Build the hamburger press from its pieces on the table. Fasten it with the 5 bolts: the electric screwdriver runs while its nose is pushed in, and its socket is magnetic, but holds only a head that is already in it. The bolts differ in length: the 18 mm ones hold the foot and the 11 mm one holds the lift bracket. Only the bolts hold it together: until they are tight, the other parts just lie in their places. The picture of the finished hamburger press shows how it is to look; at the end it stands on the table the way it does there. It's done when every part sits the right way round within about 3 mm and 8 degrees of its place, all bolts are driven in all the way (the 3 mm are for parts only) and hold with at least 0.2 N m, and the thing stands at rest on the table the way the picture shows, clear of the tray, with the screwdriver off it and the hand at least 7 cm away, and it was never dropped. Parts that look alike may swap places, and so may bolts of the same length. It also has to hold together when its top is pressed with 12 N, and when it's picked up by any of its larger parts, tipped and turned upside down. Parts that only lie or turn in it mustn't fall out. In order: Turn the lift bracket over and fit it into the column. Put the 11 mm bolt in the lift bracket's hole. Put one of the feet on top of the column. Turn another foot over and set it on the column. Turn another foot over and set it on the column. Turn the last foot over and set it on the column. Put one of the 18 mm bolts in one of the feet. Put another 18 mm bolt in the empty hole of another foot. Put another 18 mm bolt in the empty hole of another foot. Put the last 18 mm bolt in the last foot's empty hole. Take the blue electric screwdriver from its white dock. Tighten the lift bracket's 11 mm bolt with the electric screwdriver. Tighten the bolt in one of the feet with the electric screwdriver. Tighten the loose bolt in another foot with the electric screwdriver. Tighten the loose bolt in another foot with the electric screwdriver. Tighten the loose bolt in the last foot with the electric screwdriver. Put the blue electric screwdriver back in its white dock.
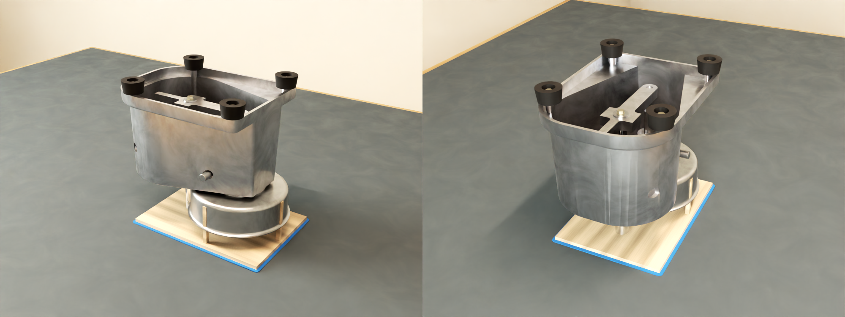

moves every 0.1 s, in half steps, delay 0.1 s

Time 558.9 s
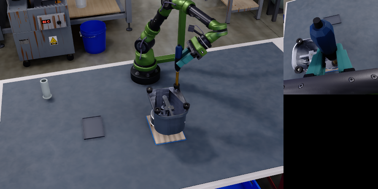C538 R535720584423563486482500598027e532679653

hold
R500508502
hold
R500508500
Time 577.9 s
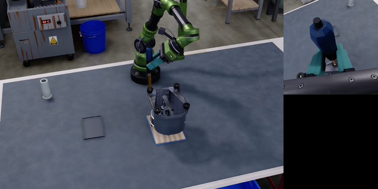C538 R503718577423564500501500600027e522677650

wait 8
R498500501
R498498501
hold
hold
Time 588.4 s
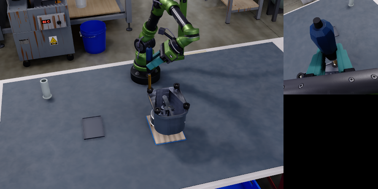C538 R503718577423564500501500600027e521676650

hold
hold
hold
R500502502
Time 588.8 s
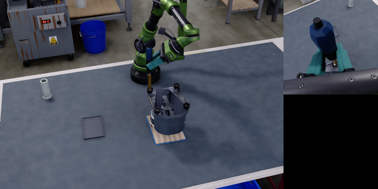C538 R503718577423563501501500600027e521676649

hold
R500504500
hold
hold
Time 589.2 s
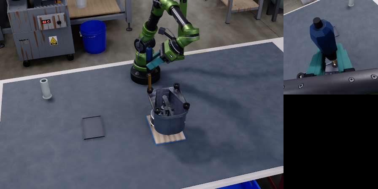C538 R503718577423563500501500600027e521676650

R498504501
hold
hold
hold
hold
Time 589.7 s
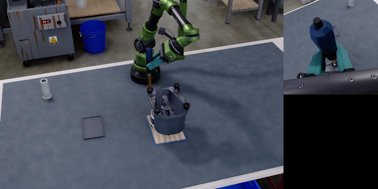C538 R503718577423564500501500600027e521676650

hold
R500500502
R500498502
hold
R498500500
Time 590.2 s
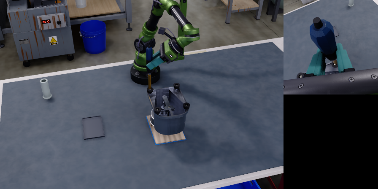C538 R503718577423563501501500600027e521676650

hold
R500502500
R500504500
hold
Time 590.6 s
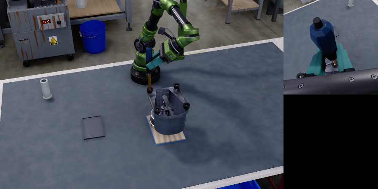C538 R503718577423564501501500600027e521676650

hold
hold
hold
hold
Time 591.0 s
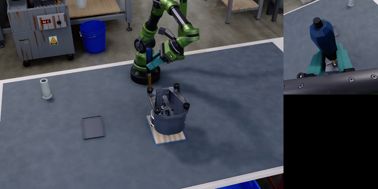C538 R503718577423564500501500600027e521676650

hold
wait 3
R498500501
R498498501
hold
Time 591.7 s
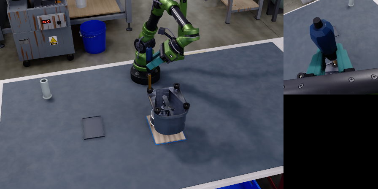C538 R503718577423564501501500600027e521676650

R500500500
hold
R500502500
R500504500
